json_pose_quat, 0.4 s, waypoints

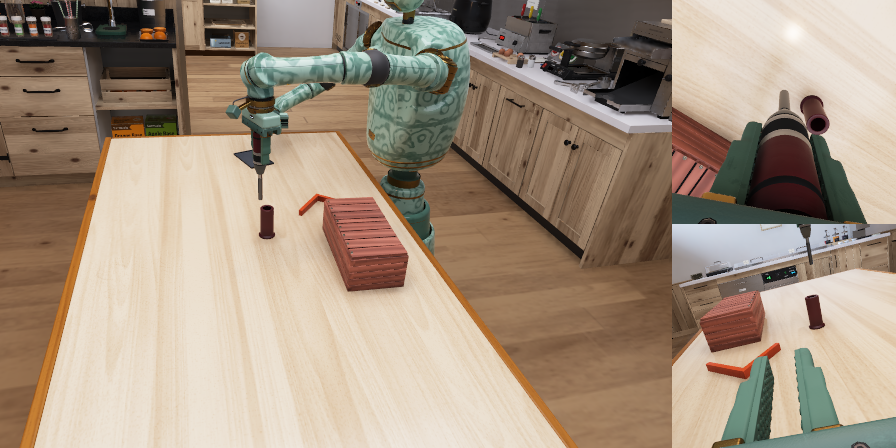R 479 -118 910, 9 100 0, 100 -9 0, 18. L 621 434 1051, 0 1 -100, 34 -94 -1, 33. Base. Camera 813 1629 1575, -28 -82 -51, -96 28 7
{"right": {"position": [0.479, -0.118, 0.910], "rotation": [0.475, -0.523, -0.477, -0.522], "gripper": 0.018}, "left": {"position": [0.621, 0.434, 1.051], "rotation": [0.003, -0.985, -0.172, 0.000], "gripper": 0.033}, "base": [0.000, 0.000, 0.000]}

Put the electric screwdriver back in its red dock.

{"right": {"position": [0.479, -0.117, 0.910]}, "left": {"position": [0.621, 0.435, 1.052], "rotation": [0.002, -0.985, -0.172, -0.001], "gripper": 0.000}, "base": [0.000, 0.000, -0.014]}
